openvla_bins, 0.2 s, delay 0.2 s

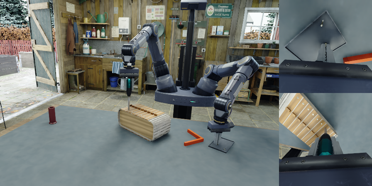R -63 -29 1176, -2 97 25, -99 2 -15, 31. L 431 274 1094, -3 96 28, -99 1 -14, 2. Base. Camera 567, 3 -96 -28

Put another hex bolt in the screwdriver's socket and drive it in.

128 128 128 128 128 128 0 128 128 128 128 128 128 0 128 128 128
